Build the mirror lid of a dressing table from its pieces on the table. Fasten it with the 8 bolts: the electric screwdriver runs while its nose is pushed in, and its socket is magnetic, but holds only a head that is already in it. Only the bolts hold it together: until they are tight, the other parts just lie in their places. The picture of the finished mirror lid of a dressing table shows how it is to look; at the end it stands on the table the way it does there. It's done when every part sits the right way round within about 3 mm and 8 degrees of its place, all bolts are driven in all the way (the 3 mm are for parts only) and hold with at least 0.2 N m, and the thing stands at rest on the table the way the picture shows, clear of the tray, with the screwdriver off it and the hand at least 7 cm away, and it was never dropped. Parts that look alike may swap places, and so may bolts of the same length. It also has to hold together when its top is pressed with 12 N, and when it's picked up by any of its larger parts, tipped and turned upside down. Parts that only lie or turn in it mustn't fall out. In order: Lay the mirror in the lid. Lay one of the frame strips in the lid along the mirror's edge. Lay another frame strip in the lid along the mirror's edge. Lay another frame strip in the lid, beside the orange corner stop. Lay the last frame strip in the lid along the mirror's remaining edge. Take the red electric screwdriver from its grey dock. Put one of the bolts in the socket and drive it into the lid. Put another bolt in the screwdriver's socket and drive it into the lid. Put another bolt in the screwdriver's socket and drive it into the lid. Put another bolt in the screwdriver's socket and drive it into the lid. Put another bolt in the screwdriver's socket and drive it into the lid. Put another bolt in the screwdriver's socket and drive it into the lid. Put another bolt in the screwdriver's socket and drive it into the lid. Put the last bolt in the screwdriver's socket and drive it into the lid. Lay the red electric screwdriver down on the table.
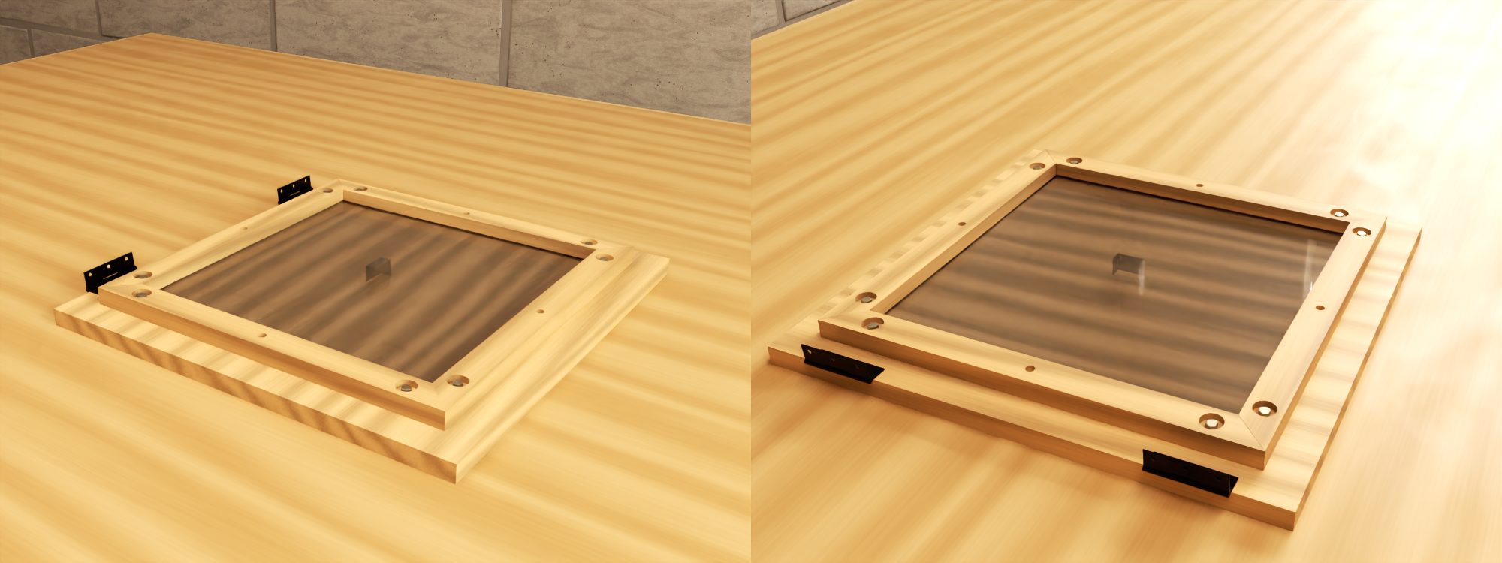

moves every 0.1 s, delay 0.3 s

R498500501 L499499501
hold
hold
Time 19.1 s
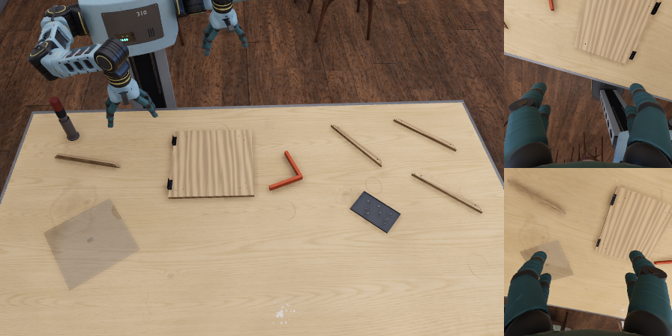C554 R408723456501600497592500538112t519434631i519566631m481566631r481434631e344701492 L477714530495600499405495469112t519566631i519434631m481434631r481566631e507694589

R499499501
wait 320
R495503500500498500500t500503501i500496502m500496502r500504502
R489508497500494500500t500512504i500482505m500482505r500518505e489501498
R482514493500489500500t500520504i500470505m500470505r500530505e479500497
R475520489500484500500t500528503i500456501m500456501r500544501e472499497
R470524487500480500500t500518501i500471499m500471499r500529499e468499497
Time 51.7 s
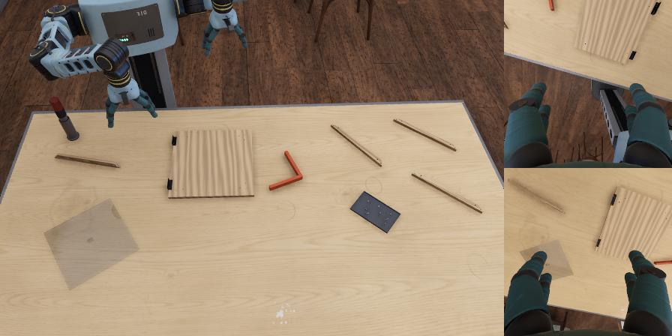C554 R408724456501600497592500539111t519436632i519564632m481564632r481436632e344701492 L477714530495600499405495469112t519566631i519434631m481434631r481566631e507694589

R467526485500478500500t500518497i500472493m500472493r500528493e468500498 L498500501
R467527485500478500500t500499495i500513495m500513495r500487495
R467528485500478500500t500490496i500524497m500524497r500476497
R467528484500478500500t500505498i500507499m500507499r500493499
R467527483501478500500t500499500i500508499m500508499r500492499
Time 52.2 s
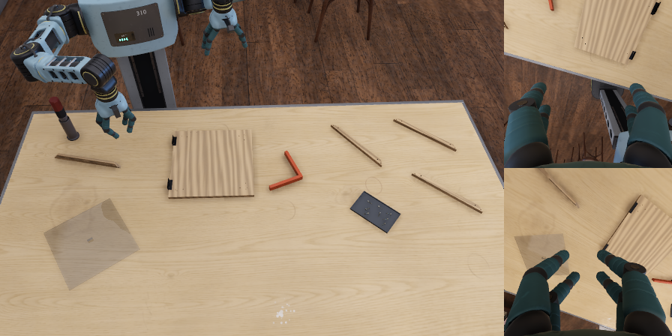C554 R397733451502600497578500562034t519468634i519518633m481518633r481482633e332700491 L477714530495600499405495469112t519566631i519434631m481434631r481566631e507694589

R467527483500478500500t500503500i500500499m500500499r500500499
R466527484500478500500i500502499m500502499r500498499
R467528485500478500500t500504499i500493499m500493499r500507499
R467528485500478500500t500513497i500480496m500480496r500520496
R468528485500478500500t500519495i500471492m500471492r500529492
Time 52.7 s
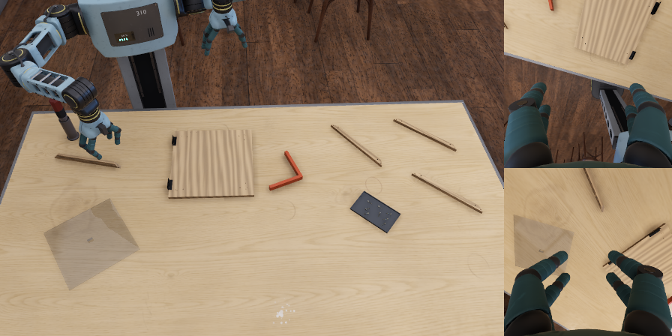C554 R384746445504600499553499585055t519464632i519536631m481536631r481464631e321706491 L477714530495600499405495469112t519566631i519434631m481434631r481566631e507694589

R469527485499478500500t500525492i500464485m500464485r500536485
R469527485499478500500t500496502i500508503m500508503r500492503
R468527485499478500500
R467527485500478500500t500489505i500520508m500518507r500482507
R467527485500478500500
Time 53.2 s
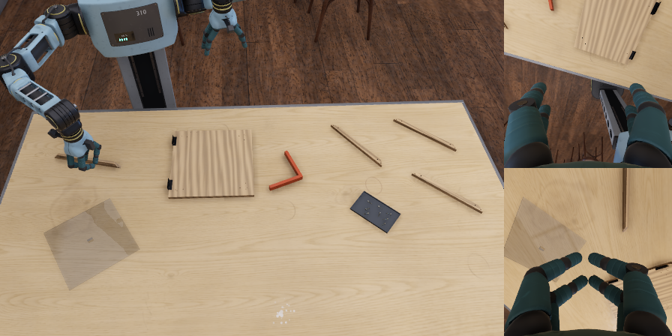C554 R370759439504600500521499598000t519488625i519504622m481506623r481494623e312711492 L477714530495600499405495469112t519566631i519434631m481434631r481566631e507694589

R467528485499478500500
R467528484499478500500
R467528484499478500500
R467527484499478500500
R468526485499478500500
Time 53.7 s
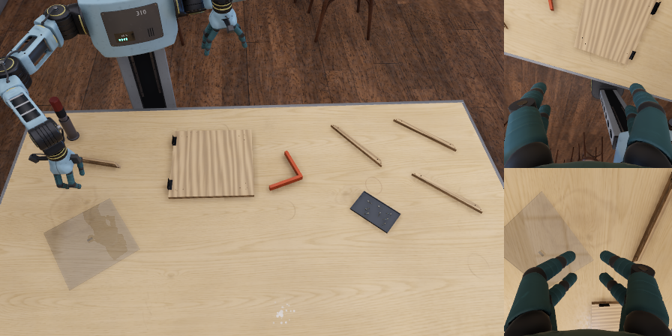C554 R356771433505600502487499599033t519475631i519525631m481525631r481475631e308716493 L477714530495600499405495469112t519566631i519434631m481434631r481566631e507694589

R470525485499479500500
R474523487499482500500
R480518490499486500500
R487512495499491501500
hold
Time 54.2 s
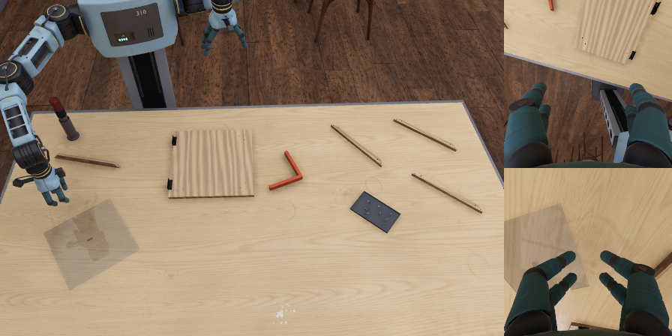C554 R341783427504600503456499590033t519475631i519525631m481525631r481475631e307721494 L477714530495600499405495469112t519566631i519434631m481434631r481566631e507694589

R498501500
hold
R500499501500500500500
hold
hold
hold
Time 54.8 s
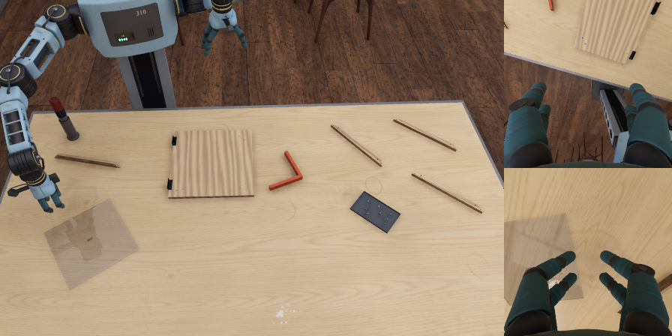C554 R337787425503600503447499584033t519475631i519525631m481525631r481475631e309723493 L477714530495600499405495469112t519566631i519434631m481434631r481566631e507694589

B502500501
B510501507
B522502517
B534503526
B541504530
B541504530
B535503526
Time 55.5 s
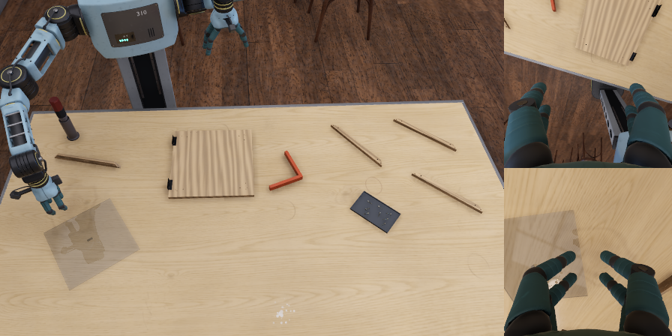C554 R342787421504600503445500583033t519475631i519525631m481525631r481475631e314723488 L479714529496600499406496467112t519566631i519434631m481434631r481566631e509694588

B523502518
B510501507
hold
hold
hold
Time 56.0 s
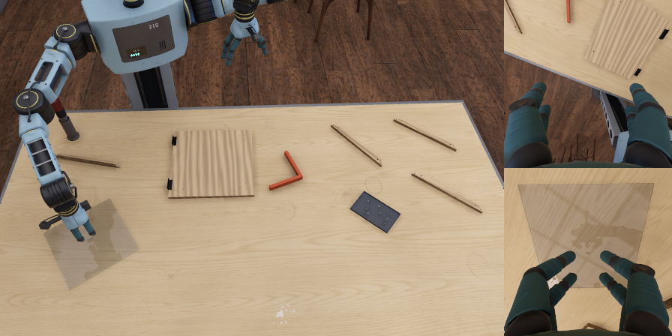C554 R368788399503600504437499577033t519475631i519525631m481525631r481475631e331722465 L495715520495600499409495458112t519566631i519434631m481434631r481566631e517694584

hold
hold
hold
hold
hold
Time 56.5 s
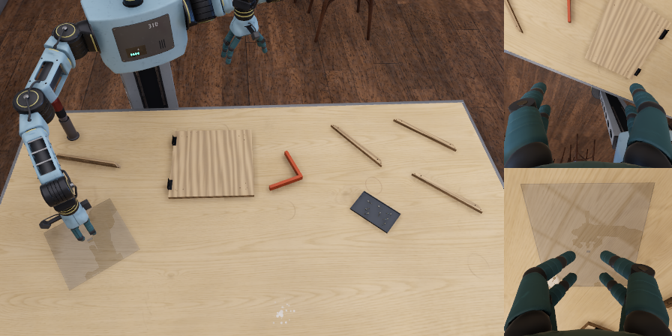C554 R367787400503600504437499577033t519475631i519525631m481525631r481475631e332723465 L494714521496600499409495458112t519566631i519434631m481434631r481566631e517694583

hold
hold
hold
hold
hold
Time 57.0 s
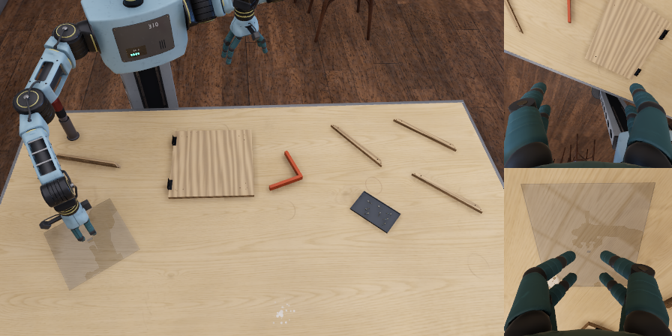C554 R367787400503600504437499577033t519475631i519525631m481525631r481475631e332723465 L494714521496600499409495458112t519566631i519434631m481434631r481566631e517694583

hold
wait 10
R500504502
R502514505
R504524507
R505528507
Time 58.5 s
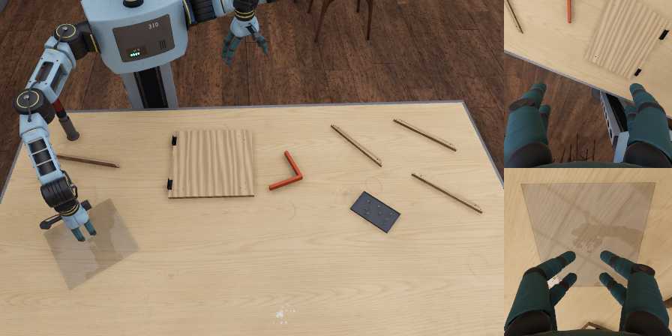C554 R367787400503600504437499577033t519475631i519525631m481525631r481475631e332723465 L494714521496600499409495458112t519566631i519434631m481434631r481566631e517694583

R505527506
R504523505
R503519504
R501517502
R500513502499500500500
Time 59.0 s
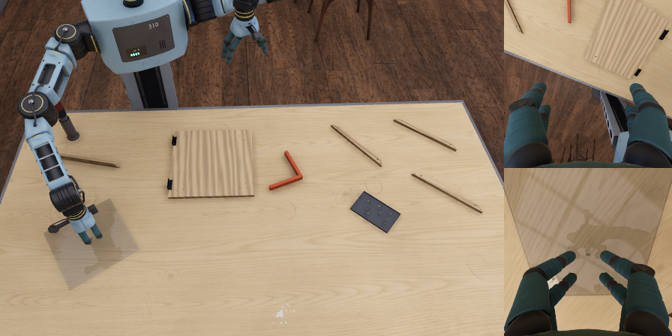C554 R369798402503600504437499578033t519475631i519525631m481525631r481475631e333726465 L494714521496600499409495458112t519566631i519434631m481434631r481566631e517694583

R499508502
hold
hold
R500499501
hold
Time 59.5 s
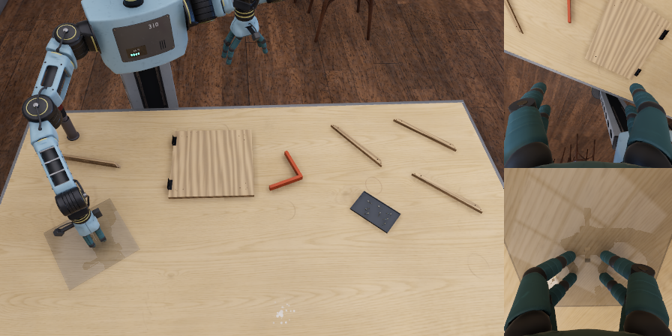C554 R370804403503600503437499578033t519475631i519525631m481525631r481475631e335730466 L494714521496600499409495458112t519566631i519434631m481434631r481566631e517694583

hold
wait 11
Rt500502500i500498500m500498500r500502500
Rt500506500i500495500m500494500r500506500
Ri500495500
Rt500506500i500495500m500494500r500506500
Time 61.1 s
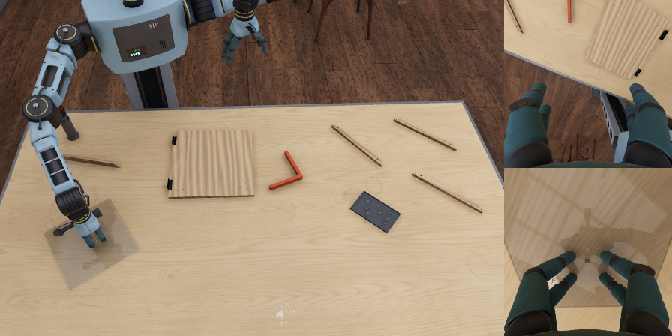C554 R370804402503600503437499578033t519475631i519525631m481525631r481475631e335730466 L494714521496600499409495458112t519566631i519434631m481434631r481566631e517694583

Rt500506500i500495500m500494500r500506500
Rt500506500i500495500m500494500r500506500
Rt500506500i500495500m500494500r500506500
Rt500506500i500495500m500494500r500506500
Rt500506500i500495500m500494500r500506500
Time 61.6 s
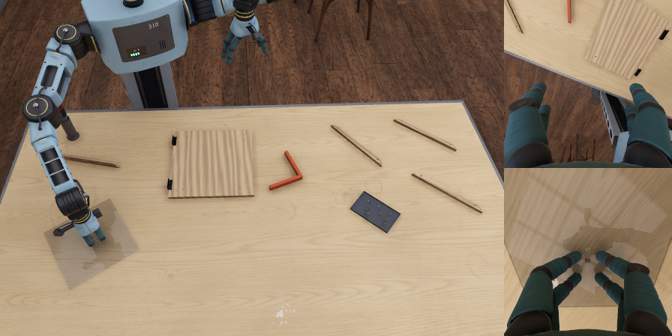C554 R370804402503600503437499578017t519484631i519518631m481517631r481483631e335730466 L494714521496600499409495458112t519566631i519434631m481434631r481566631e517694583

Rt500501500i500495500m500494500r500506500
Rt500500499i500495500m500494500r500506500
Rt500502499i500499500m500497500r500503500
Rt500514494i500484492m500485492r500515492
Rt500523488i500471482m500472481r500528481
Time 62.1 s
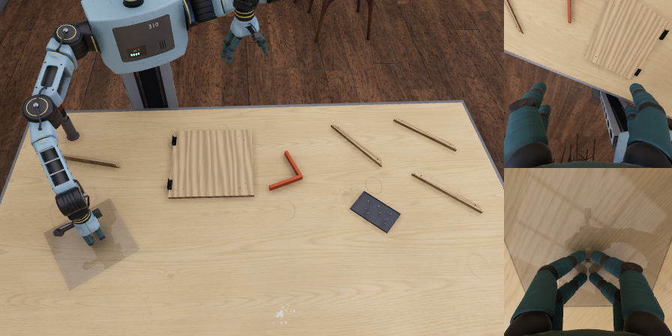C554 R370804402503600503437499577006t519490632i519511631m481508631r481492631e335730466 L494714521495600499409495458112t519566631i519434631m481434631r481566631e517694583

Rt500528483i500464473m500465472r500535472
hold
Rm500467474
Rr500533474
hold
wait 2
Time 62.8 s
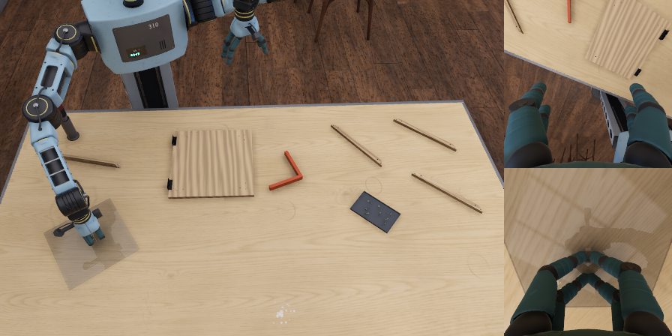C554 R370804402503600503437499577001t519492631i519509631m481505630r481495630e335730466 L494714521496600499409495458112t519566631i519434631m481434631r481566631e517694583

hold
hold
Rt500526484
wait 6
R499494502
R499488502
R499476501
R501465502500499500500
R510457509500496500500
R522456518500493500500
R535467527500489500500
R545482534500486500500
